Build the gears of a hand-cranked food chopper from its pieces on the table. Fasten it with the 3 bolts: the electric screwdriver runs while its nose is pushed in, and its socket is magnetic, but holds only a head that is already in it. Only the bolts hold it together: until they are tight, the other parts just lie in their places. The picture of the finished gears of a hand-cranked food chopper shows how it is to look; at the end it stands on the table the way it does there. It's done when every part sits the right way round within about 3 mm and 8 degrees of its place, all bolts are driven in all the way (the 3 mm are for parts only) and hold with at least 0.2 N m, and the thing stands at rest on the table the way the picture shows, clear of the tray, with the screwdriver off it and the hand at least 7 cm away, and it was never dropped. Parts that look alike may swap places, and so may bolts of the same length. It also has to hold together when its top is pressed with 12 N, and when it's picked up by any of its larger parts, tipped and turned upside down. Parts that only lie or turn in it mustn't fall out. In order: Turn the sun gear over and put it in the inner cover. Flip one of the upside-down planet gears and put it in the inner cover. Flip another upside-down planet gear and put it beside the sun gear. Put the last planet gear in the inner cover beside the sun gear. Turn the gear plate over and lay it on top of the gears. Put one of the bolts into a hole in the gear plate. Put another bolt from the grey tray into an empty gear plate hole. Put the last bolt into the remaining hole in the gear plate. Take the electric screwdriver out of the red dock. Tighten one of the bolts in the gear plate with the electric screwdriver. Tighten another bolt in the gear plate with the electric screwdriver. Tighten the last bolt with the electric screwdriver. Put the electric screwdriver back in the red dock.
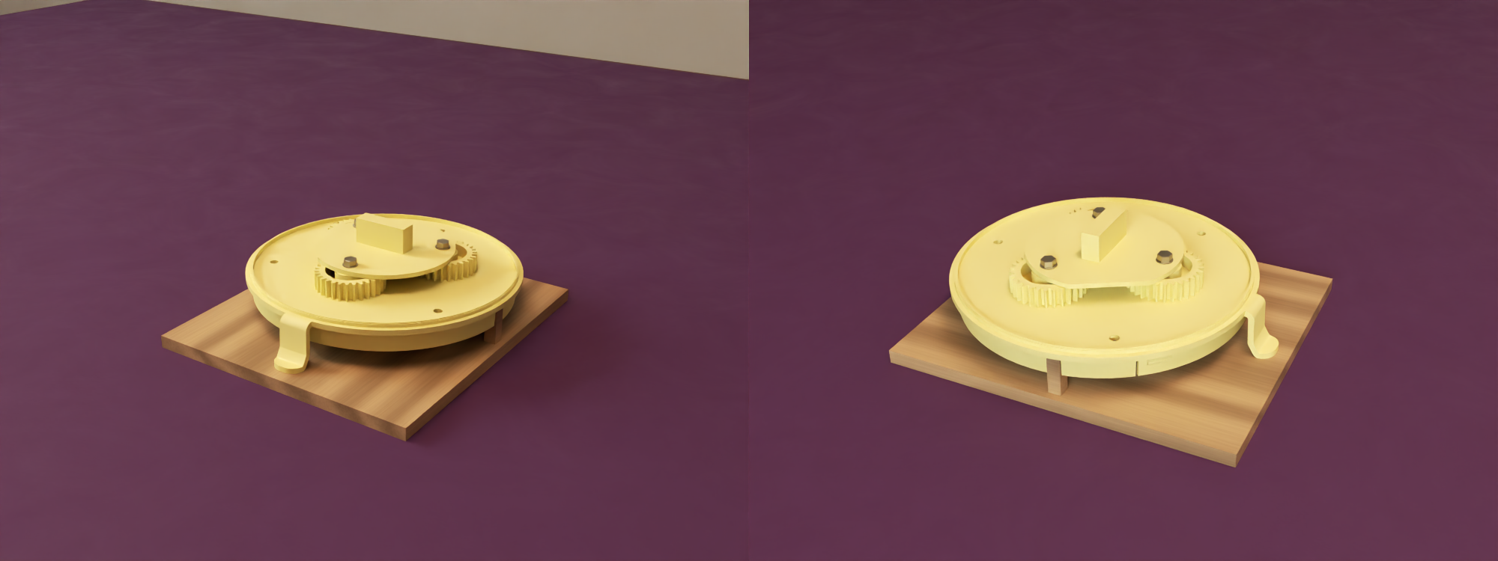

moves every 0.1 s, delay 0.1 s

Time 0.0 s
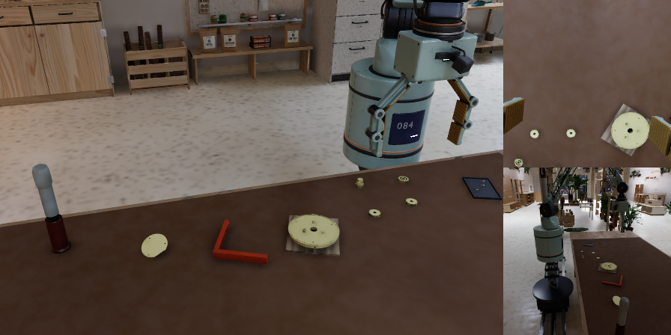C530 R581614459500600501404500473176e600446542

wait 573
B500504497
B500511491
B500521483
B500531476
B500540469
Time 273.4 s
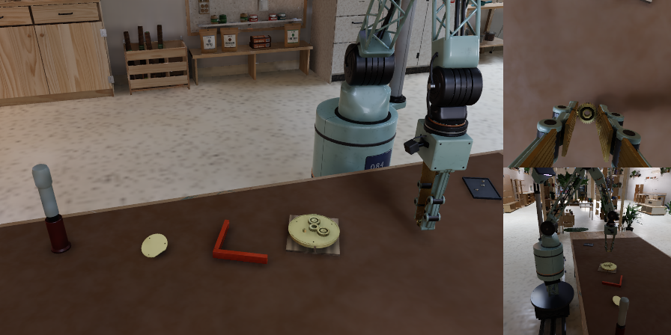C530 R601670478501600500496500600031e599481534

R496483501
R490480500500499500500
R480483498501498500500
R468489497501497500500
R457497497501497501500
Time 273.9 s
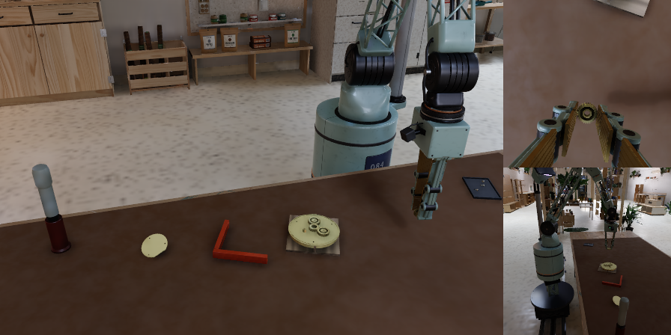C530 R596662478501600500494500600031e596477540

R451501498500496501500
R449502499500496502500
R448503500500496503500
R449503500500496503500
R449503499499495503500
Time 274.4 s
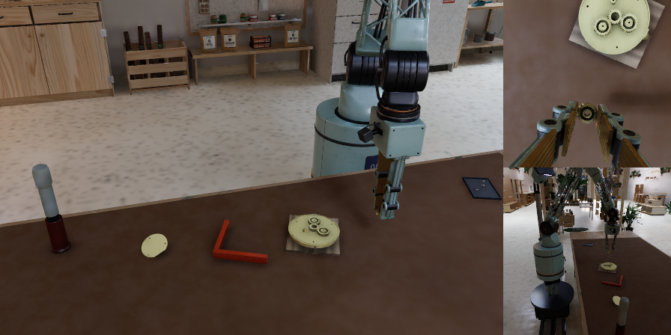C530 R568662477503600501486500599031e578479540

R449504499499495503500
R448504499499495504500
R448504498499495504500
R448503498499495504500
R453505498500495503500
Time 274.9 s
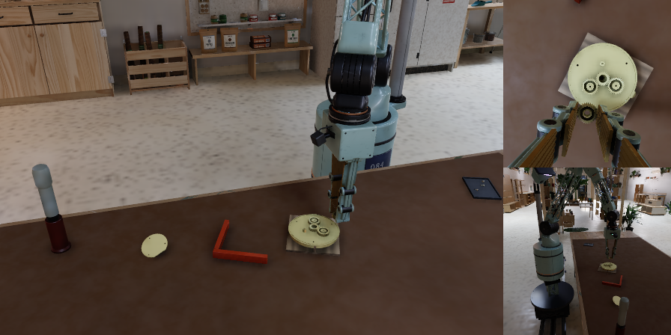C530 R544663476501600499478501598031e566481539

R462506500500496503500
R474510500499497503500
R486513500
R494513500
R498510500
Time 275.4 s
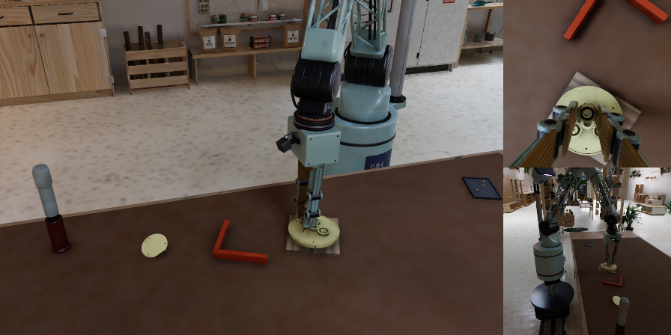C530 R526668475499600498472502596031e555485536

R500507500
R501504500500500501500
hold
hold
hold
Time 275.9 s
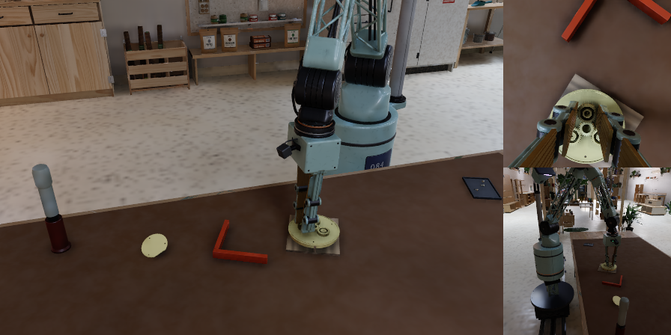C530 R526671476497600498471501596031e555486535

hold
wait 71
R500500500501500500500
R500500500501500501500
R501500500
hold
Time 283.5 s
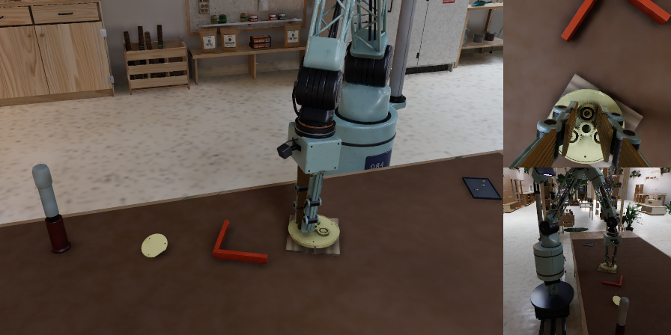C530 R526671476497600499472500596031e556486535

hold
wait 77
R500501500
R500502500
R500503500
R500503500
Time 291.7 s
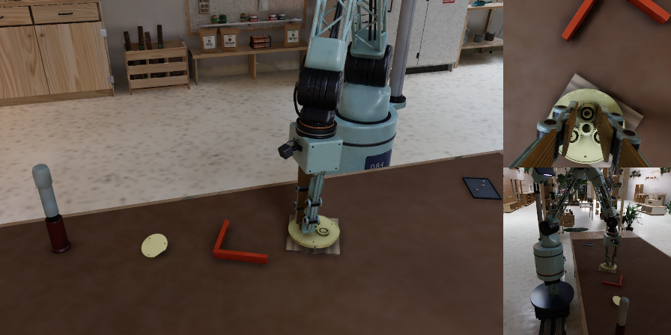C530 R526671476496600499472500596031e556487534

R500502500
R500501500
R500501500
R500501500501500499500
R500502500
R500502500501500498500
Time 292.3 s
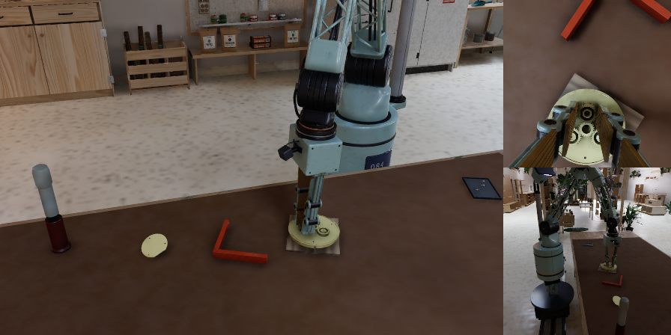C530 R526672476497600500472500596031e555487533

hold
R499501500500500498500
hold
R500500500
R500500500501500499500
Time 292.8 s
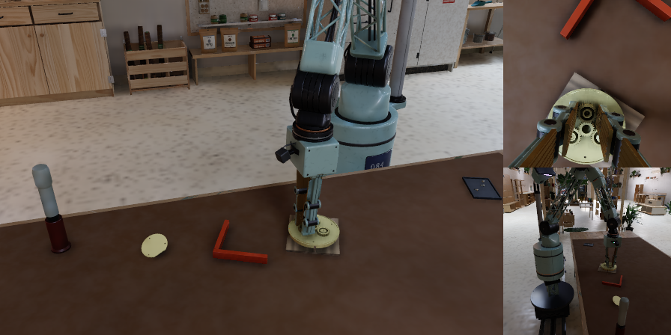C530 R526673476500600500471500596031e554488533

R500501500
hold
R500501500
R500501500
R500501500499500501500
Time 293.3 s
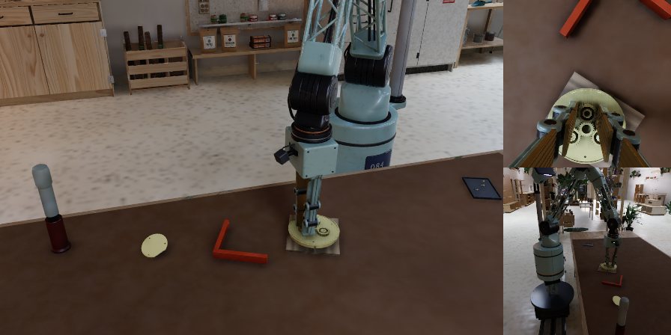C530 R526673476501600501471499596031e553488532

hold
hold
hold
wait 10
R500501500
R500502500
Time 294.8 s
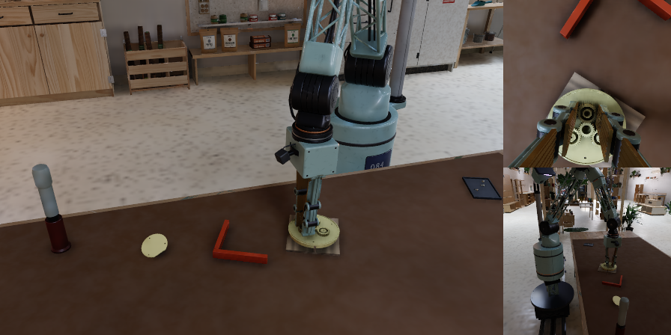C530 R526673476500600500471500596031e554488533

R500502500
R500501500
R500501500
hold
hold
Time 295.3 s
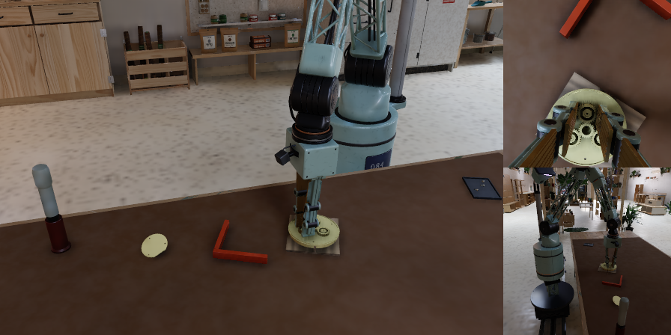C530 R526674476500600500471500596031e553489532

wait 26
R500500500500500500515
R500500500500500500507
hold
hold
hold
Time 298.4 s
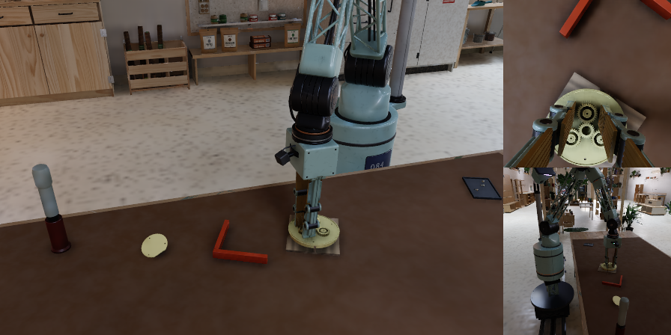C530 R526674476500600500471500596038e553489532

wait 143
R500499500
R499495500
R498489500500501499540
R494485499499505497540
R488484498499510495540
R480488497498516492534
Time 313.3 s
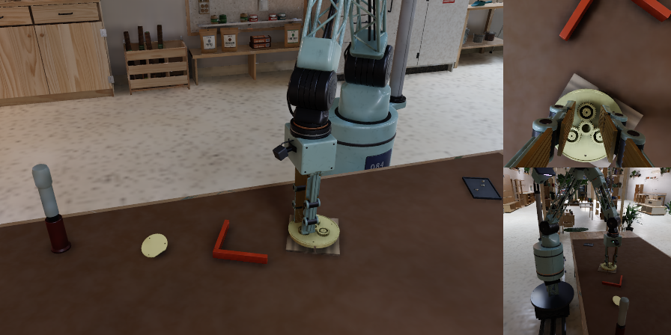C530 R524669475502600499476501597053e552486536

R472494497496521488500
R466498497494525485500
R464499497493527483500
R462500497492527483500
R461502498491527483500
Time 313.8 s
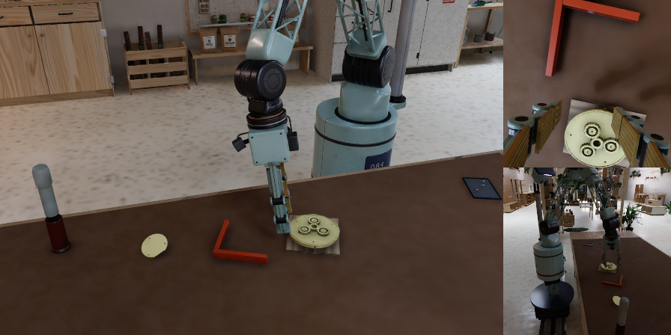C530 R509667474523596486520509598080e531490543

R462502498490527484500
R463502498490527484500
R463502498489527484500
R462502499488528484500
R462503499487528485500
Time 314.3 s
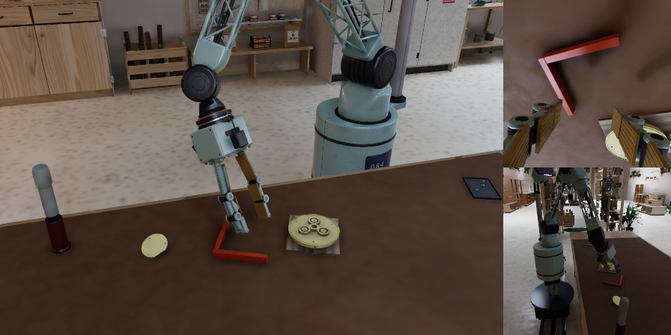C530 R490668473536583457566510574080e508499552

R462503499486528486500
R462504499486528488500
R461503500486529489500
R460503499487529491500
R459504499488530493500
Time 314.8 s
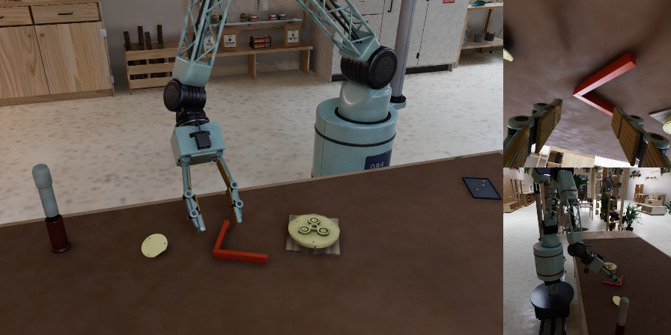C530 R470669472523562425595503531080e491508561

R460503497488529495500
R460503497489529498500
R460503497491528500500
R462504496493527502500
R464506495494525504500
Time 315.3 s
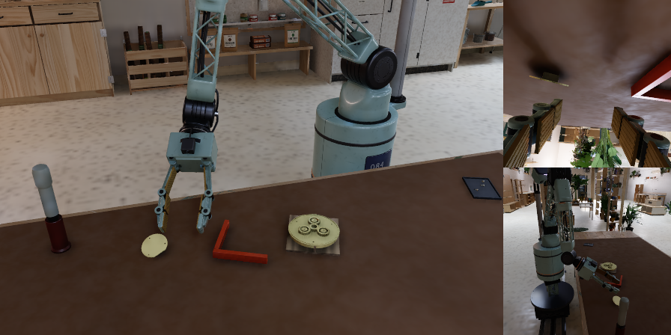C530 R448670470485546412598497482080e485515557

R472508497496521505500
R480511499498516504500
R490512500499509503500
R497511500
R500507501500502501500
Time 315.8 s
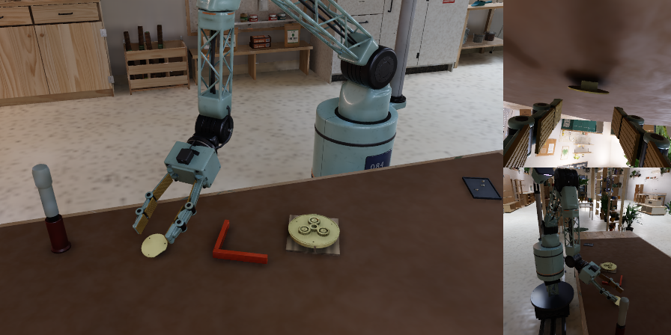C530 R437674469462540417591500458080e484521550

hold
R501501500500501500500
hold
hold
hold
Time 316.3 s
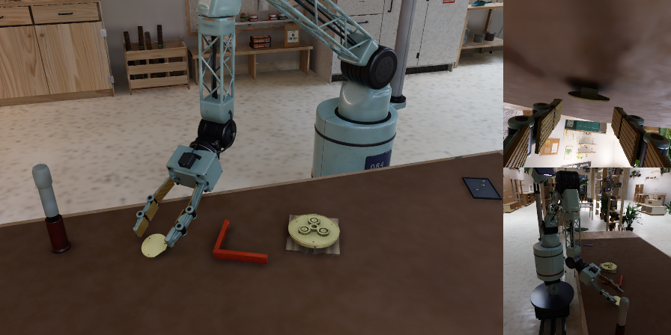C530 R437676470460540418590500456080e484523548

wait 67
R499502500
R499505500
R499509500
R500511500
R500510500500501500500
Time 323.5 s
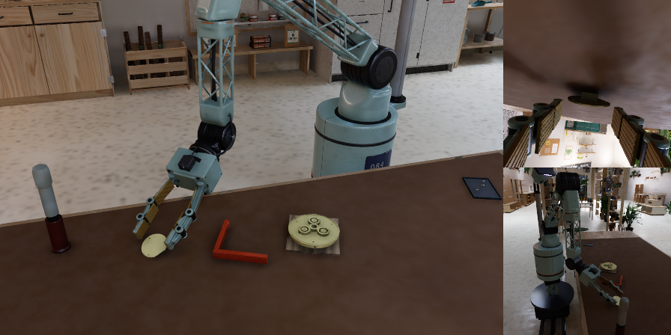C530 R437679470460540418590500456080e483525547

R500506500
hold
R500501500500500500483
hold
hold
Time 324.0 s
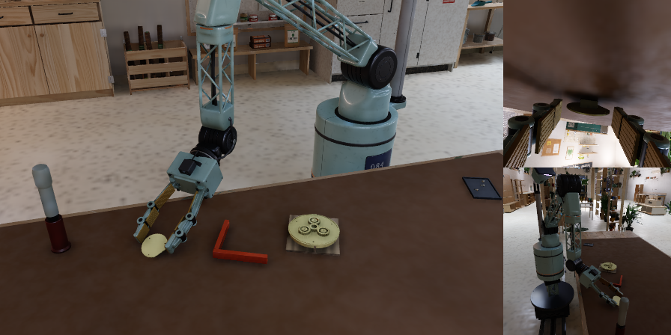C530 R437681470459540418590500455079e481528546

hold
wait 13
R500499500
R500498500501500500500
R500496500503500499500
R500493499506500497500
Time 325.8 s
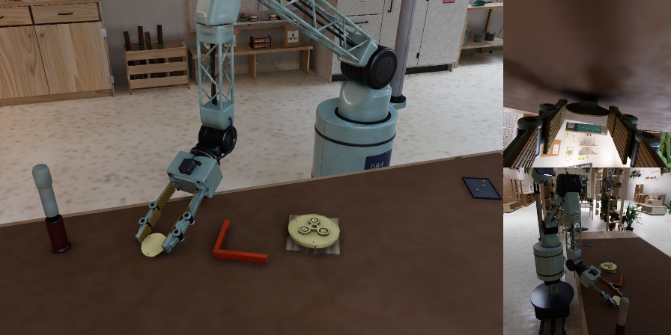C530 R437680470459541419590501455065e483526546

R499491499509500495500
R499492498513500493500
R499492498516500492500
R499492498518500492500
R498493499519500492500
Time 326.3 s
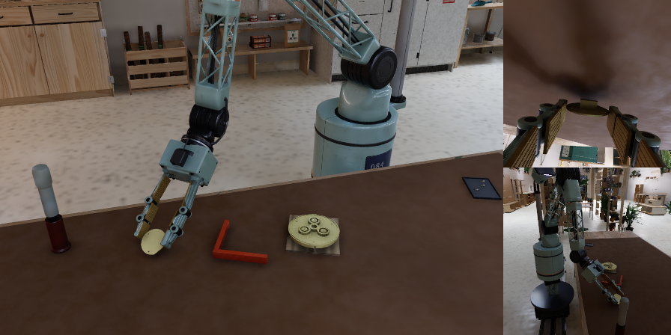C530 R436676469466562429590500456065e495510550

R499494498518500492500
R499494498516501493500
R498495498514501494500
R498496498511501495500
R498498498509501496500
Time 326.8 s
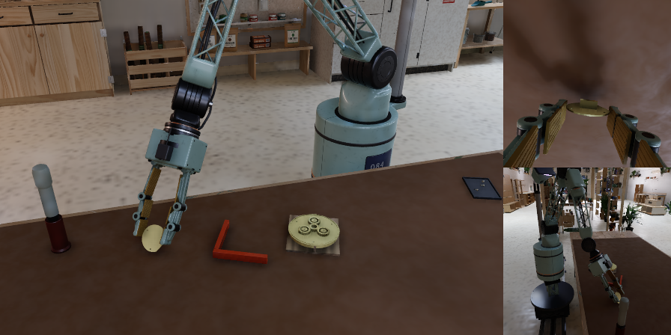C530 R436674468475581448590500456065e504503550

R499498498507502497500
R498499497505503496500
R499498495503504495500
R500499495503505494500
R502499495504505494500
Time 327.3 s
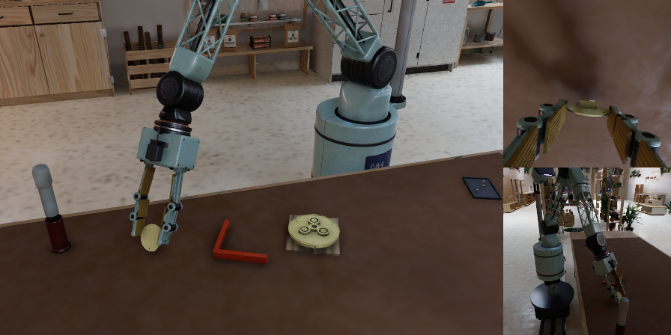C530 R435672466479587456587496451065e506503548

R502499496506502495500
R502501498509498496500
R501502500512496496500
R498503505516493496500
R495503505519494495500
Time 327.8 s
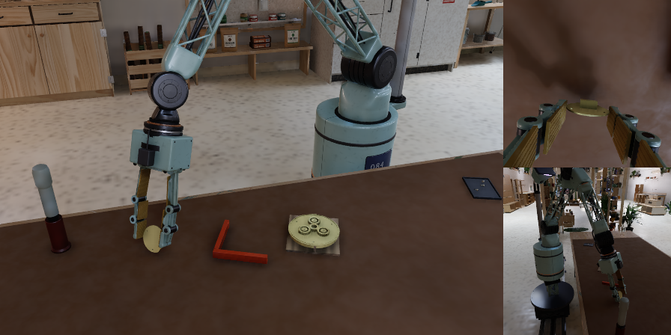C530 R436672465488595471589497454065e506506543

R495502501519497494500
R497501498518500493500
R498502498517501492500
R499503497517500492500
R500504496518500492500
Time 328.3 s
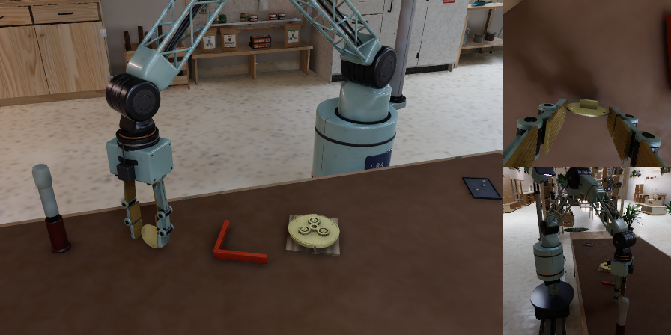C530 R434672466501600499590499455065e502517534

R500505496518500492500
R499506496517500492500
R500506497517500492500
R501506497517500491500
R501507497517500491500
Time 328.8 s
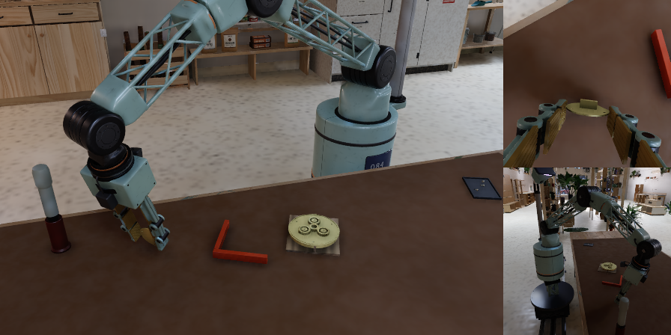C530 R433673464516594531589500455065e493548515

R500506498516499492500
R502505499512499494500
R503504500507500496500
hold
hold
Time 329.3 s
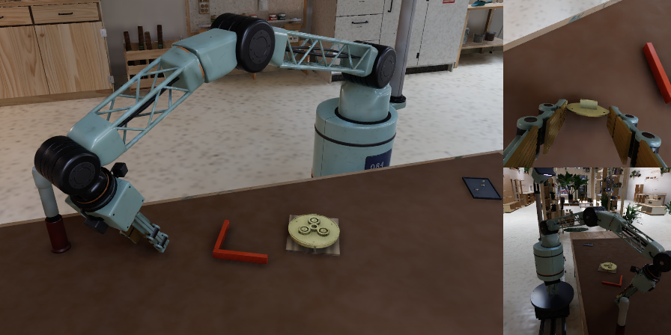C530 R433674463523586546589500455065e489571507

R501501500501499499500
hold
hold
hold
hold
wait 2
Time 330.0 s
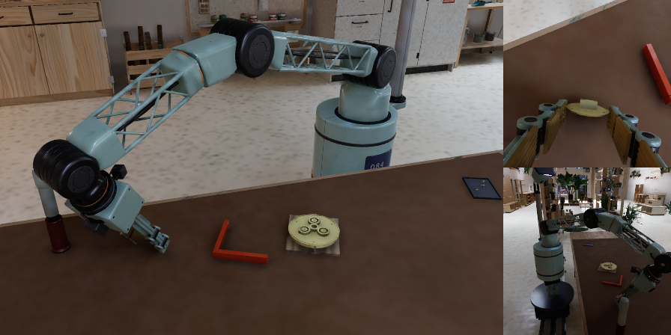C530 R433675463523585547590500456065e489572506

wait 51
R500501500
R500502500
R500504500
R499504499499500500500
R499504498497500501500
R499502498495500503500
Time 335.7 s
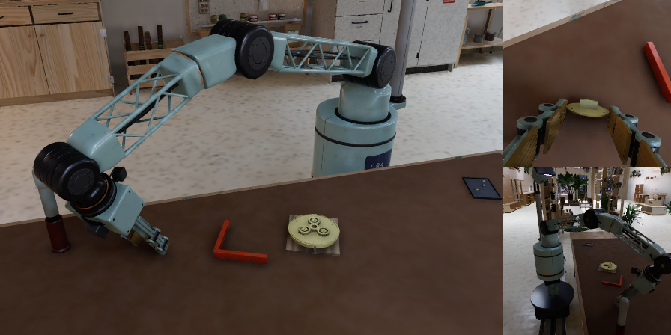C530 R433676463523586546590499456065e489572507

R499502498492500505500
R499502498488500506500
R499502499485500506500
R499502500484500507500
R500502500484500507500
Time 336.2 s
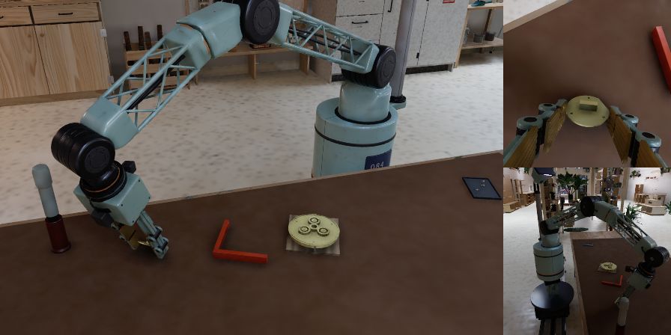C530 R433678462516594531590500456065e491555512

R500501500484500507500
R500501500484500507500
R500502500485500507500
R500502500488500506500
R500503500491500505500
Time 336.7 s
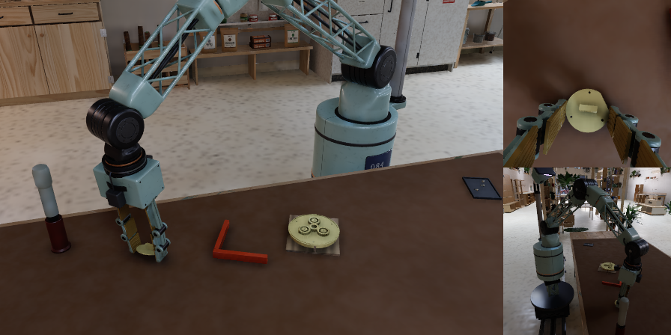C530 R432680462504600507590500456065e497532524

R501503500494500503500
hold
hold
R499500500499501500511
hold
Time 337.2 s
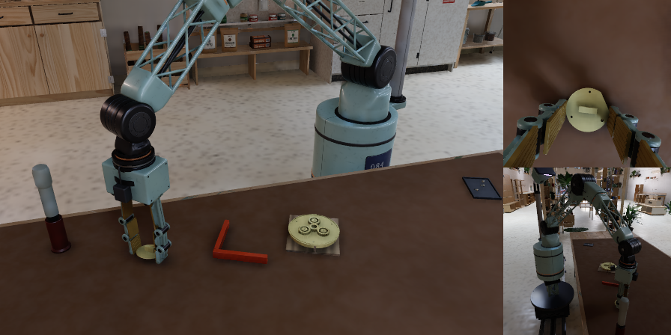C530 R433681462500600499590500456065e499526528

R500500500500500500500
hold
hold
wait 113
R500498500
R500494500500499500500
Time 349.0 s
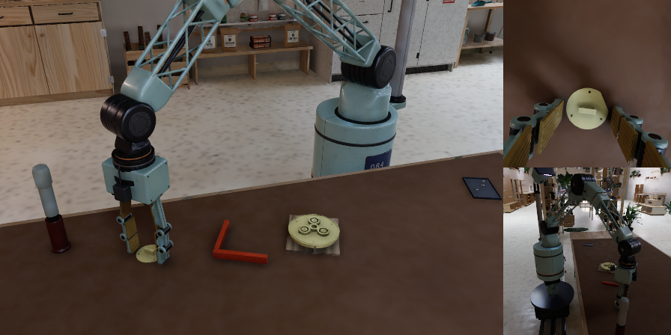C530 R433681462500600499590500456076e499526528

R500489500500497500460
R500487501500492500460
R500487501500486499460
R500491501500479499460
R500495500500473500464
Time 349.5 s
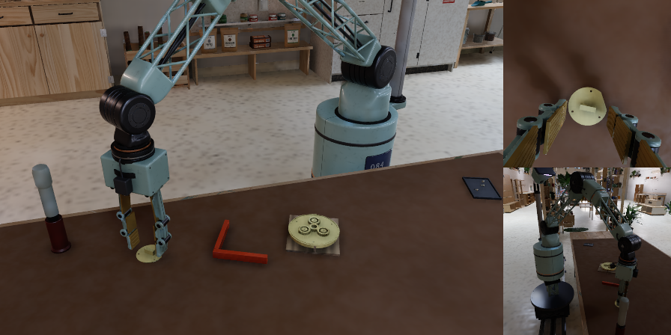C530 R432675462500600499595500470051e500522530

R500499500500470500500
R500500501500470500500
R500500501500470500500
R501499501500469500500
R500500501500468500500
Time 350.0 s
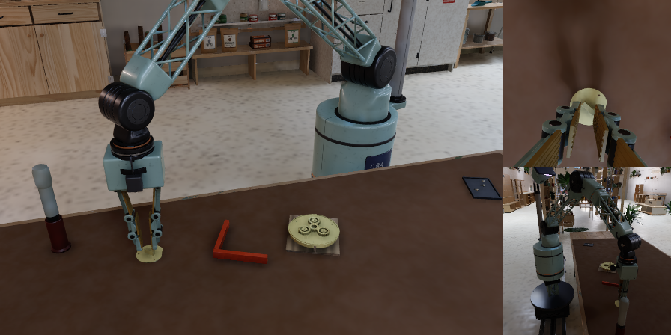C530 R432674463500600499597500525022e500522530

R500501501501469500500
R500500501501469500500
R501500500500470500500
R501501501500471500500
R501501501500473500500
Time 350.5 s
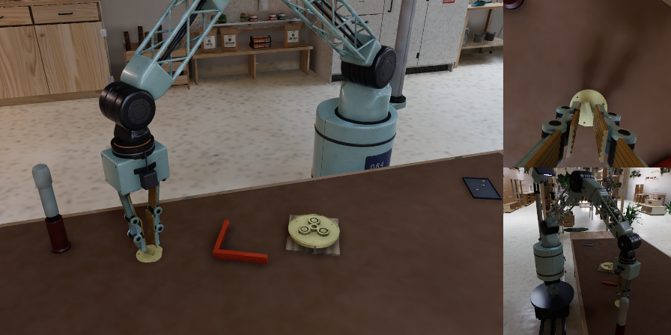C530 R431674463500600500567500574022e500521530

R500501501500479500500
R500500501500486499500
R500501500500493499500
hold
hold
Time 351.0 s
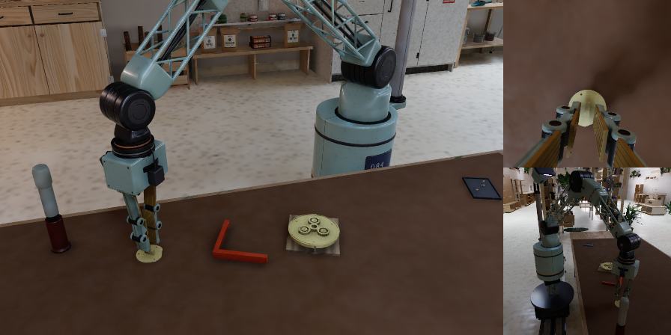C530 R431675463501600500543500590022e500522530

R500499500500500500500
hold
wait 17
R500502500
R500506500
R500510500
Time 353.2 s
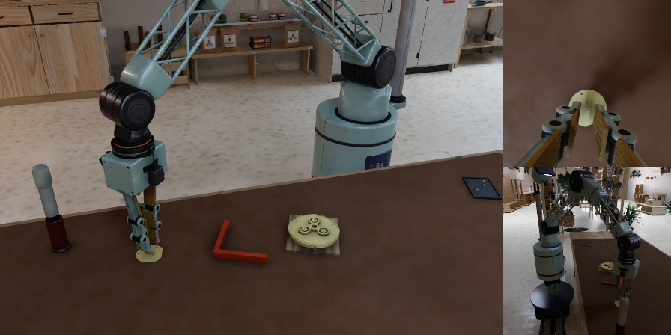C530 R431675463501600500543500590022e500522530

R501513500
R501512501
R500508501
R500503500
R500501500
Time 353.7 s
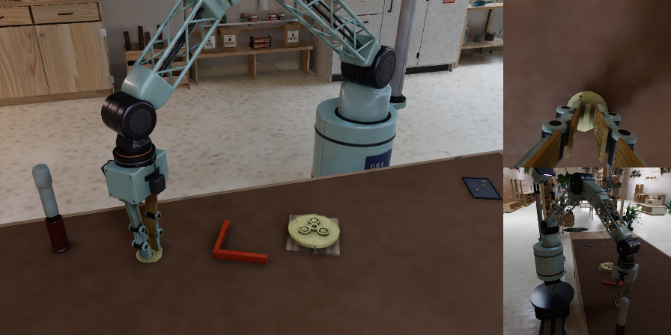C530 R431681464501600500543500590022e499525529

R500501500500500501478
hold
hold
hold
hold
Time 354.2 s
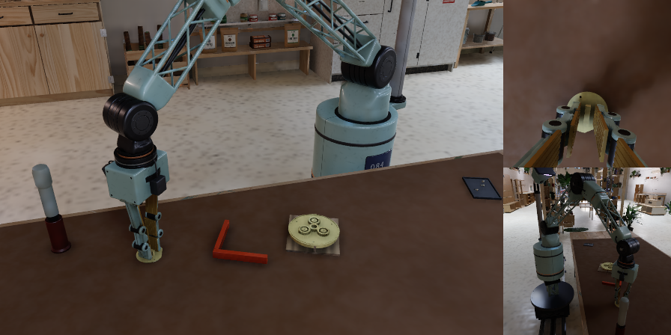C530 R431681464500600500543500590022e499524529

hold
hold
hold
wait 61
R500499500
hold
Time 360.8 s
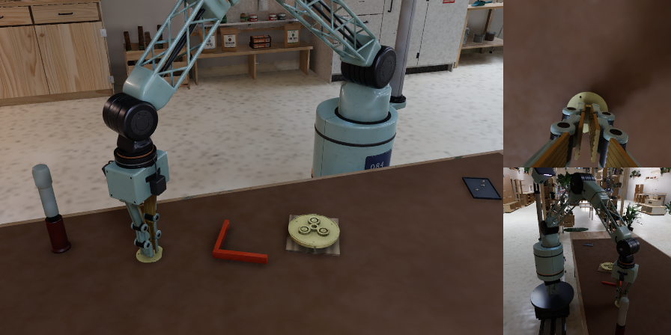C530 R431681464500600500543500590007e499524529

R500497500
R500491499
R501484500
R505478500
R513478501501499499500
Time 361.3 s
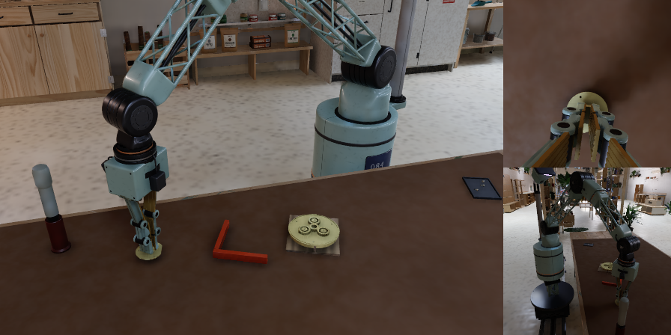C530 R431676464500600500543500590007e501521530

R524482503
R535489505501498499500
R544493508501497499500
R547495509501497498500
R549496509502497498500
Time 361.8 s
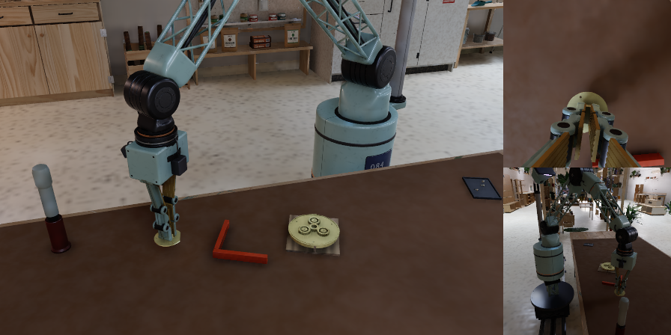C530 R448669466500600500540500592007e513508533

R550496508502497498500
R549497508502497498500
R549497508501496498500
R549498506501496497500
R550497506501496498500
